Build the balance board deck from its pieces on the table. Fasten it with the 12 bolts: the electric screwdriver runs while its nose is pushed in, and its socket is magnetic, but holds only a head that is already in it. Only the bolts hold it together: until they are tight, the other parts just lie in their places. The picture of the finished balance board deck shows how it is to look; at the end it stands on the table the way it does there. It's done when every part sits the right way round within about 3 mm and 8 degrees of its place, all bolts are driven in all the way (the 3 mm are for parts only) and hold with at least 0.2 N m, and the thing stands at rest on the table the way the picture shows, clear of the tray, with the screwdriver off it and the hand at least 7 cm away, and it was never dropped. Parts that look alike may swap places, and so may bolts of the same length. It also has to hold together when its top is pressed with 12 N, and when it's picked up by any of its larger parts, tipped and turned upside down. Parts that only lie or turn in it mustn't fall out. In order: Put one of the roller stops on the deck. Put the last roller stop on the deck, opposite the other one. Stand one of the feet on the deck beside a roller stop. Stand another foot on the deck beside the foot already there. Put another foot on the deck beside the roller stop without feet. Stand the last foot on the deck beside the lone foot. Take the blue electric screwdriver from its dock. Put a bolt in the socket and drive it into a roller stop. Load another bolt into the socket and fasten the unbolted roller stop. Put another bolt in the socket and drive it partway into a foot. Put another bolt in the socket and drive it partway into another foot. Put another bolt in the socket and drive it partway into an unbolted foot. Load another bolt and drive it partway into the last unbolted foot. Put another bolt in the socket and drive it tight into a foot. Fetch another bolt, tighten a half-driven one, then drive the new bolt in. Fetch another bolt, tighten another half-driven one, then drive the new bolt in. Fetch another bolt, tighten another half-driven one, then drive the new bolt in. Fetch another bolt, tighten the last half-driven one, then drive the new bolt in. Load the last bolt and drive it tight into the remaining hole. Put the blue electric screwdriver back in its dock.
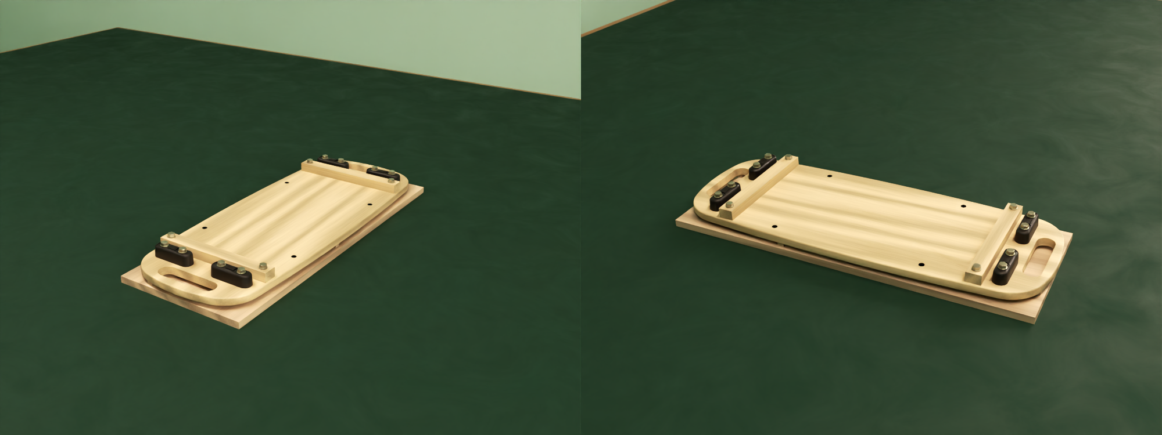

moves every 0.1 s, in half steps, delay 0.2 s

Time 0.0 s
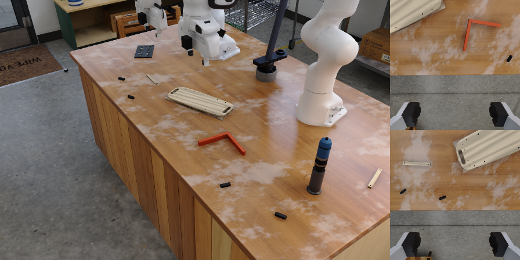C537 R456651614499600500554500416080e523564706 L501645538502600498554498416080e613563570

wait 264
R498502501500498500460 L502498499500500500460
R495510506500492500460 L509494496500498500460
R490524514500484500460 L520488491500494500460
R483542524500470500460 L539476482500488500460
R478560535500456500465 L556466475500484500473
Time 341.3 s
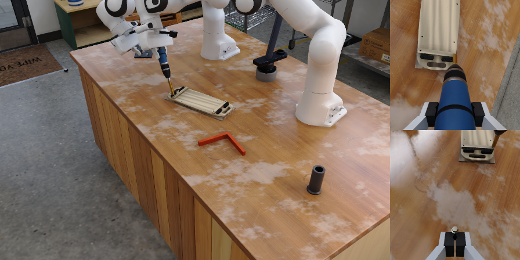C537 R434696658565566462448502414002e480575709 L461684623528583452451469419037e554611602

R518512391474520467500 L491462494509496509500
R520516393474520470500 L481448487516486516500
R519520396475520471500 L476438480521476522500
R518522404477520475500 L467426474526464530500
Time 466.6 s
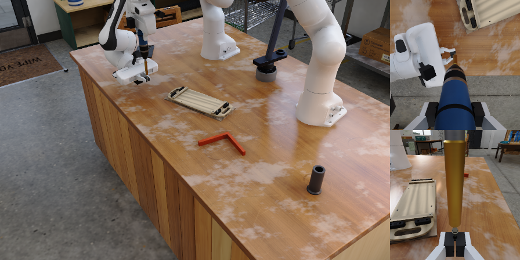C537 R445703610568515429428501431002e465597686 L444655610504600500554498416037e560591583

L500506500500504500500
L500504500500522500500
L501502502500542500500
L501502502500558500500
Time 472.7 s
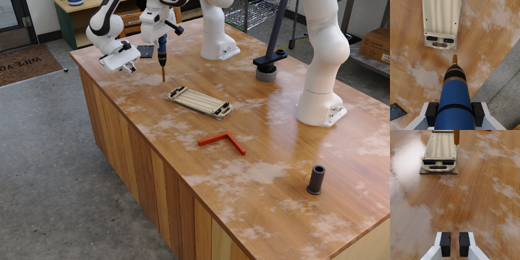C537 R423706639569556453443501418009e467593691 L465664608501600497452498412037e574578577

R455508598518450543500 L515526497
R462508598514442544500 L503520498
R470508595510438542500 L500512500
R474510592506436540500 L500506500
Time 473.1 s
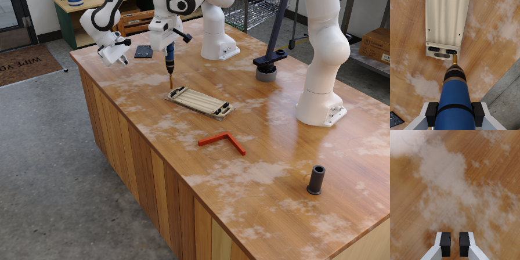C537 R413708659557581484473500404009e471589691 L471671607502600496454498411037e578575576

R483510586501434536500
R492506579496430530500 L500500500
R503506574495428523500e530472518
R510506569494428519500
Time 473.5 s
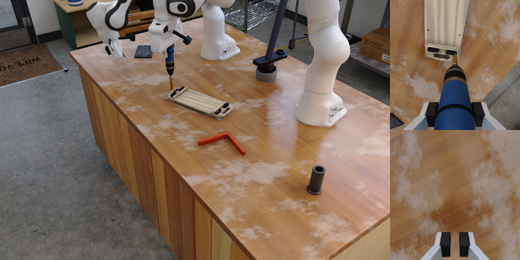C537 R408710678534594507521500402009e476583694 L471672607502600496454498411037e577576576

R514506564492426516500
R515506563490426514500
R517506562490428510500
R517506562489428508500
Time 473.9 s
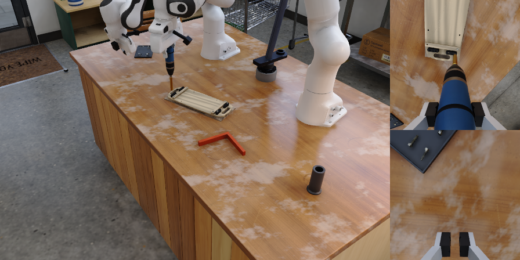C537 R410711693515598514569500428009e481577699 L471673607502600496454498411037e577576576

R518504561487428506500
R522504558488428504500
R523502557491428501500
R527502552493428500500
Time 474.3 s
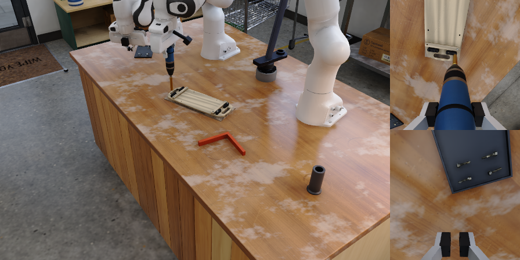C537 R414712707502599510597500476009e484573707 L471673607502600496454498411037e577576576

R529502548493428500500
R532504548494428499500
R532504548496428498500
R529504548496428498500
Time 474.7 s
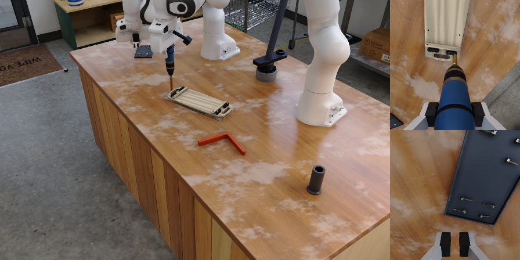C537 R420712718498600504595501531009e486571716 L471673607502600496454498411037e577576576

R530504550497428495500
R533504550497426495500
R534506547497428495500
R531506547499430496500
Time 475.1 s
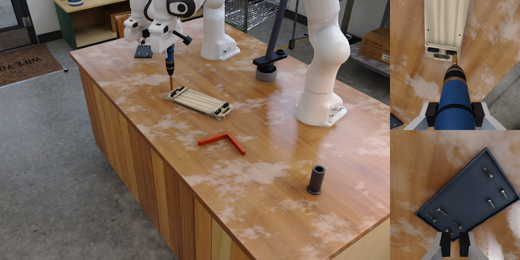C537 R426713729498600500564501576009e488570723 L471673607502600496454498411037e577576576

R526510540499440496500
R520516532499452496500
R515524521500468497500
R508526511500484500500
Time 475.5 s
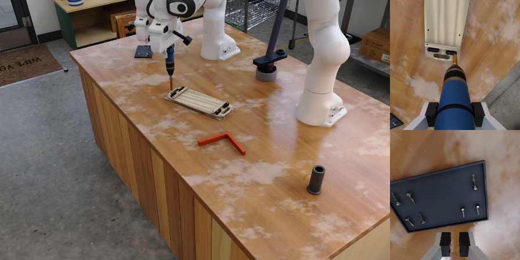C537 R432715738502600499520501598009e490569729 L471673607502600496454498411037e577576576

R502524503500494500500
R500518500
R500510500
R501504502
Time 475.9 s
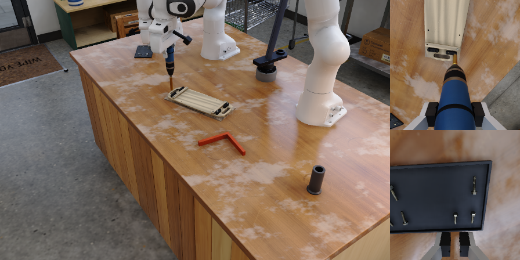C537 R433720740502600499508501600009e485572732 L471673607502600496454498411037e577576576

hold
hold
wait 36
L500502503
L498504504
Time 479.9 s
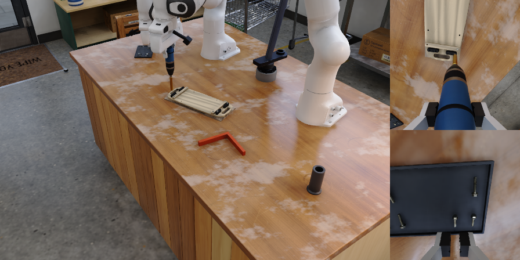C537 R434721741502600499508501600009e484573732 L471673607502600496454498411037e577576576

L499506506
L500504503
L501506502
L502504499
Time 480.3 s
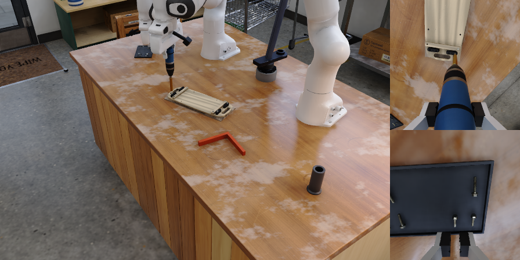C537 R434721741502600499508501600009e484573732 L470674608502600496454498411037e576576577

L502504499
L500504500
L500506500
L498506501
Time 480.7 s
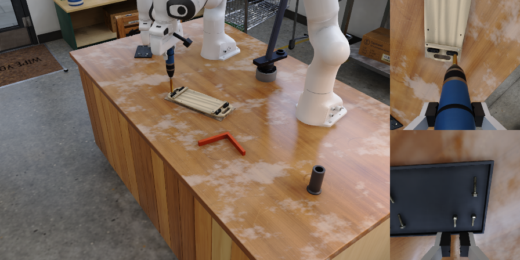C537 R434721741502600499508501600009e484573732 L471675608502600496454498411037e576576577

L498506501
hold
L500500500
L499502498
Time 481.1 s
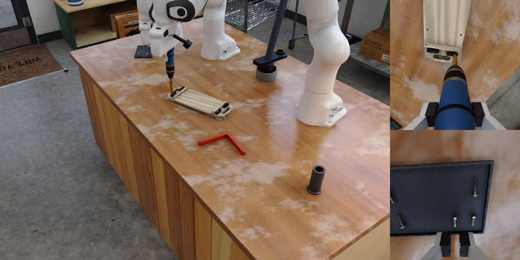C537 R434721741502600499508501600009e484573732 L470677608502600496454498411037e575577577

hold
hold
L500500497
L502500499
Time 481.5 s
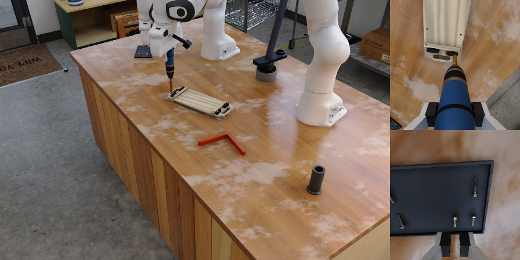C537 R434721741502600499508501600009e484573732 L470677608502600497454498411037e575577577

L503500498
L503500500
L502502503
L501502504
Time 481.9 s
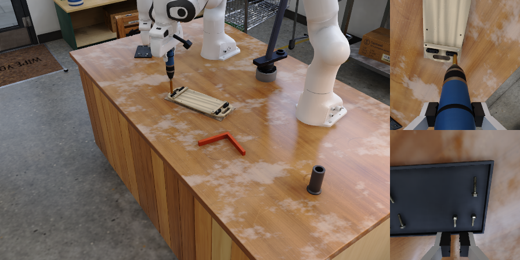C537 R434721741502600499508501600009e484573732 L471677607502600497454498411037e575577577

L498500504
hold
hold
L500500500
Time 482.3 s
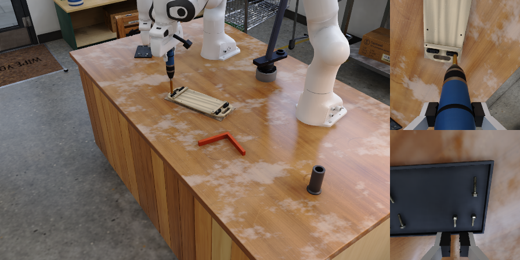C537 R434721741502600499508501600009e484573732 L470677608502600496454498411037e575577577

hold
hold
hold
hold
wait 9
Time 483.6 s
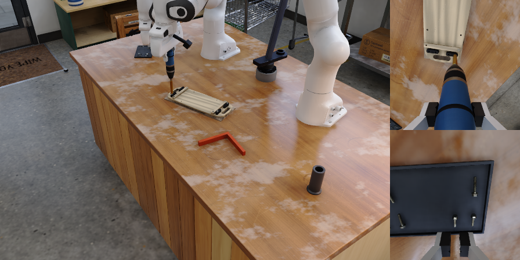C537 R434721741502600499508501600009e484573732 L470677608503600496454498411037e575577577

hold
hold
hold
hold
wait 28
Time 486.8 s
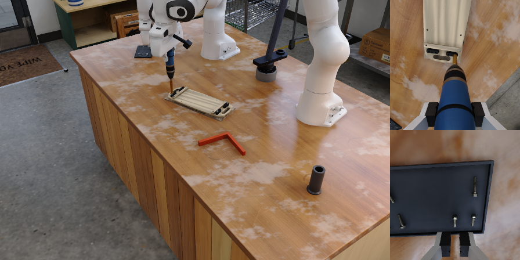C537 R434721741502600499508501600009e484573732 L470677608503600496454498411037e575577577

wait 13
R500502500
R500508500 L500502500
R500514500500498500500 L500504500
R502516499 L500506500
R502516499 L500508500
R503514500
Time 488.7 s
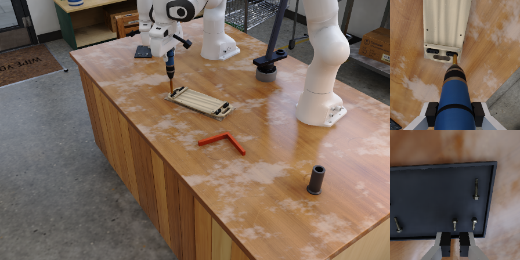C537 R434723741502600499508501600009e482574732 L470677608503600496454498411037e575577577

R501508502 L499506498
R500504500
R500504500
L500506500
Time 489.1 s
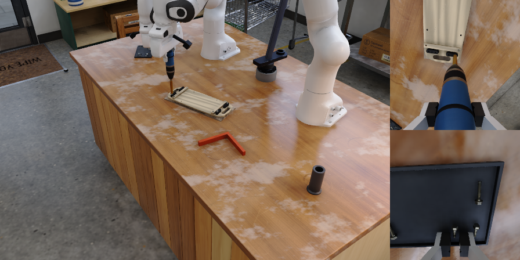C537 R434725741502600499507501600009e479576733 L470678608503600496454498411037e574577577

hold
hold
L502506499
hold
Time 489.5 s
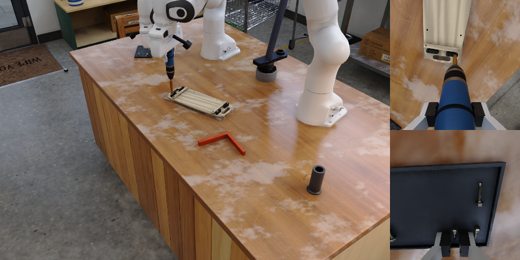C537 R434726741502600499507501600009e478576733 L470678608503600496454498411037e574577577

L500506500
hold
hold
hold
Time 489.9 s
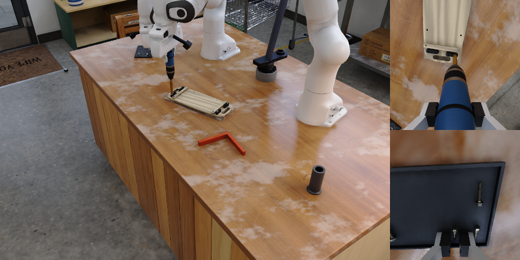C537 R434726741502600499508501600009e478576733 L470678608503600496454498411037e574577577

hold
L500506500
hold
hold
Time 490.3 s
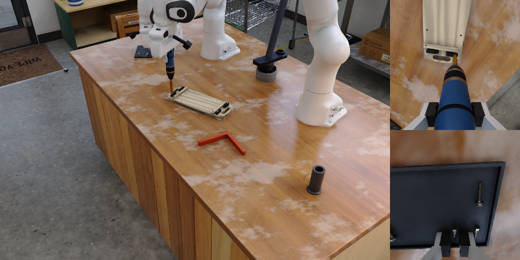C537 R434726741502600499508501600009e478576733 L470678608503600496454498411037e574577577

L503506500
hold
hold
L500502500
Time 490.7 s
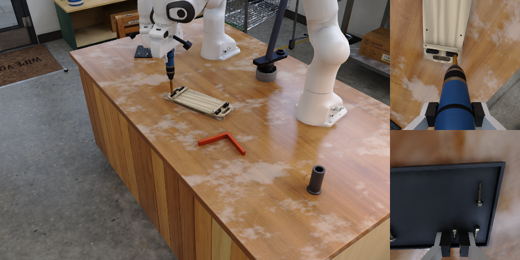C537 R434726741502600499508501600009e478576733 L471678608502600496454498411037e574577577

L500498500
L500496500
L502496499
hold
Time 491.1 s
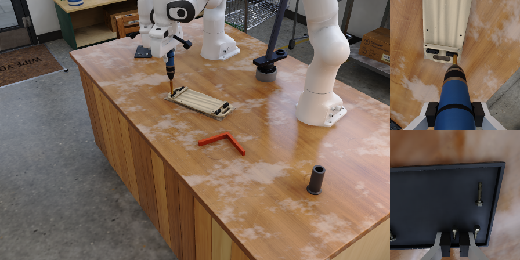C537 R434726741502600499508501600009e478576733 L471678608502600496454498411037e574577577

L500496500
hold
hold
hold
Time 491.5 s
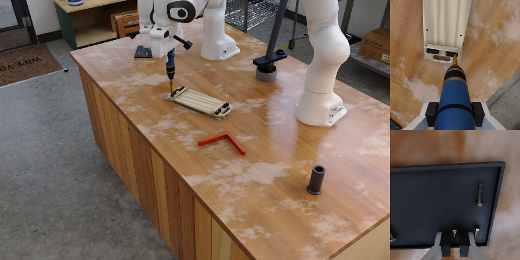C537 R434726741502600499508501600009e478576733 L471678608502600496454498411037e575577577

hold
hold
hold
hold
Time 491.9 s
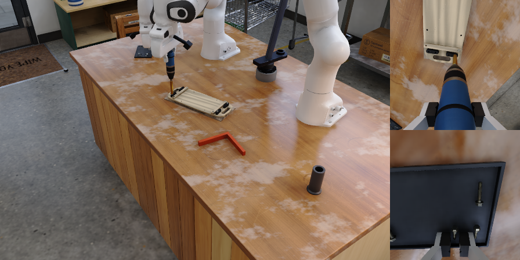C537 R434726741502600499508501600009e478576733 L471678608502600496454498411037e575577577

hold
hold
hold
hold
hold
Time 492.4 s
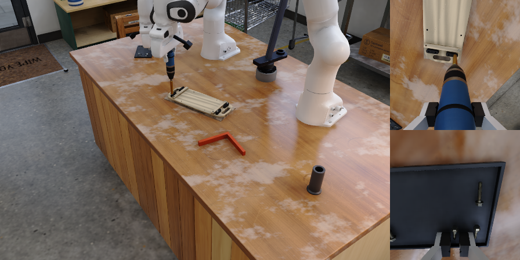C537 R434726741502600499508501600009e478576733 L471678608502600497454498411037e575577577

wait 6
R502500499500500500490
hold
R500500500
hold
hold
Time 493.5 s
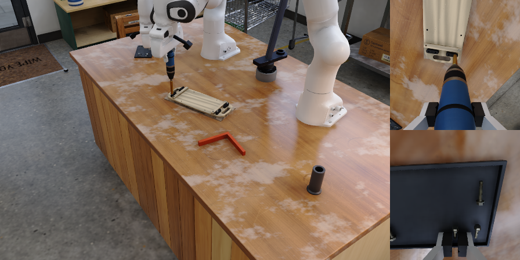C537 R434726741502600499508501600002e478576733 L471678608502600497454498411037e575577577

hold
hold
hold
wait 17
R500498500 L500498503
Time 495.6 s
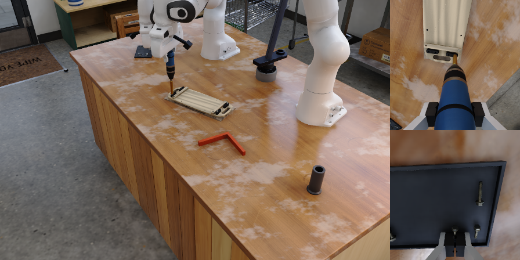C537 R434726741502600499508501600002e478576733 L471678608502600496454498411037e575577577

R498492501 L499500506497500500500
R498482501 L499500513490500500500
R499474498500504500500 L500502524483500500500
R496468491500512500500 L502504533478500501500
R490468483500522500500 L501504536474500501500
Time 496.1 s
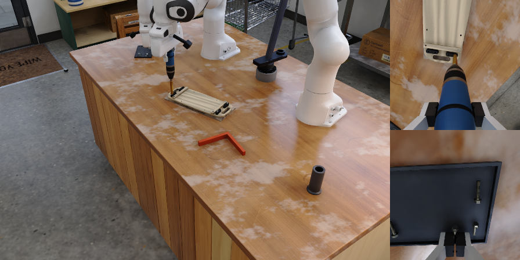C537 R434724741502600499508501600002e480575733 L470678609503600493454495411037e574578578

R483472476501538502500 L499506537474500501500
R476482466500552503500 L501508539474500501500
R471488459501562504500 L501510539474502501500e486524542
R471494452502568503500 L502512540476502500500
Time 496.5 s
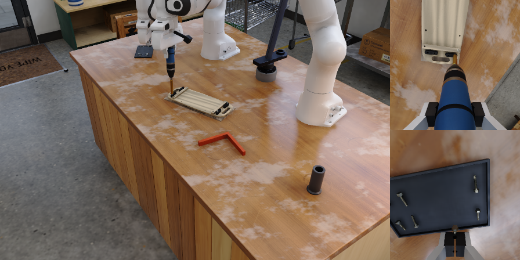C537 R432718737501600499525501597002e486571729 L470679616503597475455479413037e571581584

R470496450504568502500 L501512539477502502500
R470498450505568504500e489506454 L501512539477502502500
R466496453503570505500 L501510536478500501500
R468496452505570504500 L500506527481500501500
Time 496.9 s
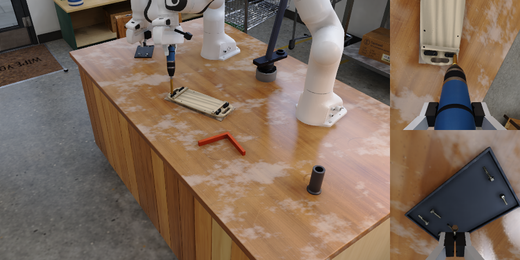C537 R426716728499600501569500572002e485571722 L470681624502590456455462420037e567587593

R468496452504570502500 L498500518486500500500
R470494450506570501500 L498498511
R472494451506570501500 L500494507496502501500
R476494449508570501500 L501488502
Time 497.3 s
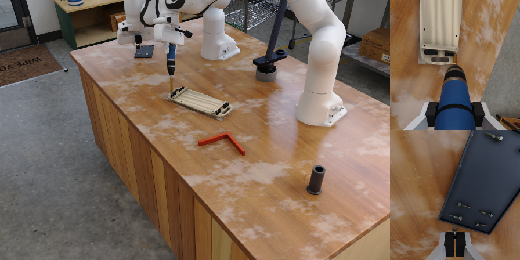C537 R419715717498600505596501527002e484573713 L470683630502583444455451425037e564593600

R479494446510570500500 L499478498500498500500
R481492442512570496500 L489464491506494501500
R484494443513570494500e499516450 L478452483515490504500
R486494442513568494500 L467438474523482508500
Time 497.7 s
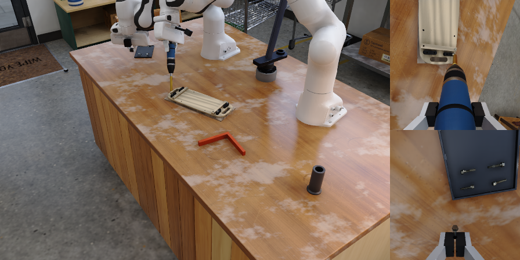C537 R414714706502599511596501473002e483574704 L470681631501582443455450426037e565593600

R487496440511568492500 L456430465530470511500
R486496439510570490500 L445428458534458510500
R488496438508570487500 L440432454535448512500
R492494437506568484500 L443440457531440512500
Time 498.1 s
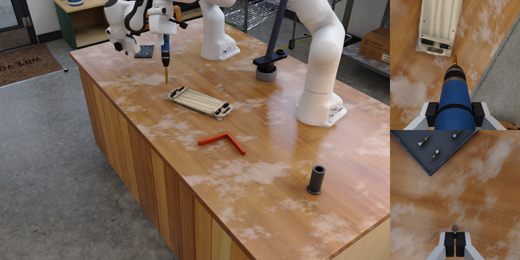C537 R411713693514598515569501428002e483578694 L464669626504590457469460414037e565589594

R499492432505566479500 L449444463528436512500
R508490425504564475500 L454448466525434511500
R519490416502564469500 L458454468521438512500
R524490409498562462500 L467472477514448510500
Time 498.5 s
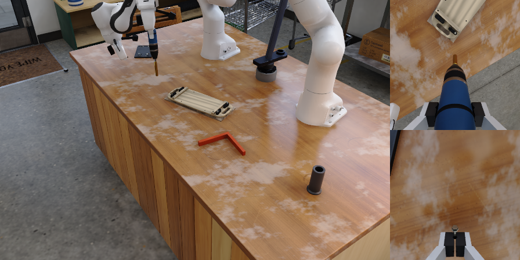C537 R409711678532594509524501403002e479583688 L452656617508598483513482402037e562590587

R530492405493558459500 L477492482510462507500
R535490404488556459500 L489508491505478504500
R540488405483552458500 L494512495504490502500
R546486409478546459500e484514502 L497512500
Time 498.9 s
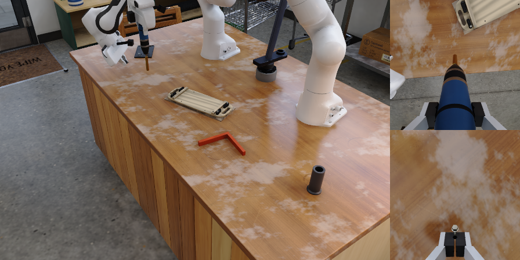C537 R414709659555583489478502403002e474589685 L445650611504600498551496414037e561591583

R553488413475538459500 L499506498
R559486414471532459500
R562488414469526460500
R565486415468524462500
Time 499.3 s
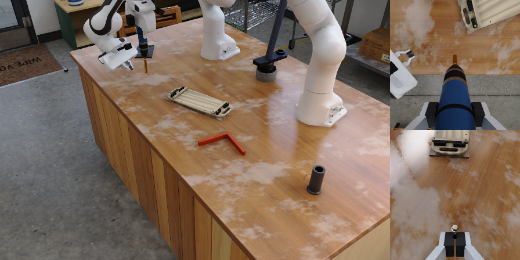C537 R423707639568560459447502415002e471592684 L444653610503600500555498416037e560591583

R561486420468522466500
R552490431474518474500
R542496445482514481500e499512488
R529498462486510488500
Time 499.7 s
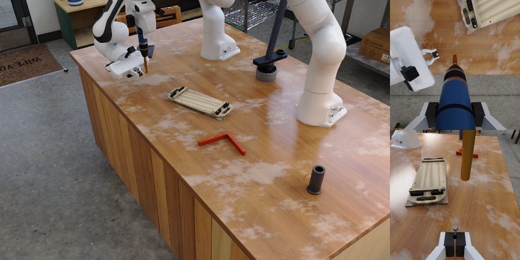C537 R437704621572529436433502426002e468595684 L444653611503600500555498416037e560591583

R521502478
R514504488
R507502493 L500498500
R503500498500502500500
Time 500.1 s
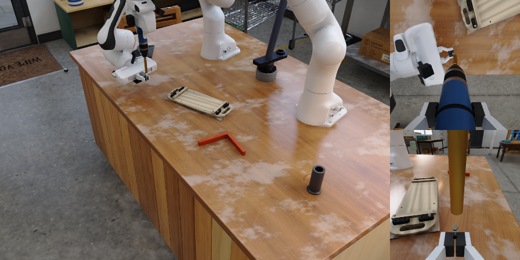C537 R444703612569515429428502430002e468598682 L444653611503600500555498416037e560591583

hold
R500500500
hold
hold
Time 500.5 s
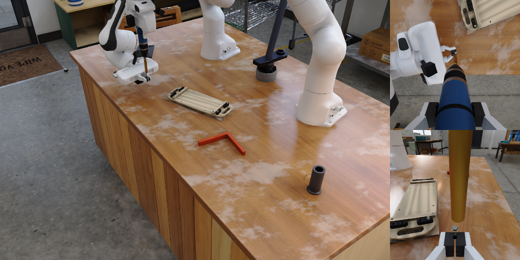C537 R445703611569515429428502431002e468597682 L444653611503600500555498416037e560591583

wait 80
L502502499
L502506499
L502512499
L503514500
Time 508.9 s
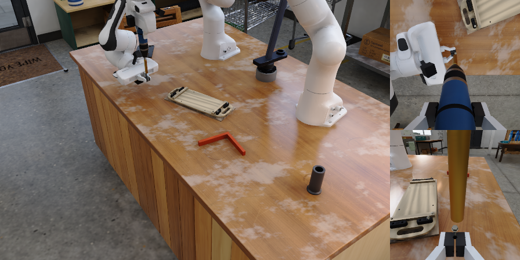C537 R445704611569515429428502431002e468597682 L444654611503600500554498416037e561591583

L504514499
L503510500
L501504502500502500500
L501504502500506500500
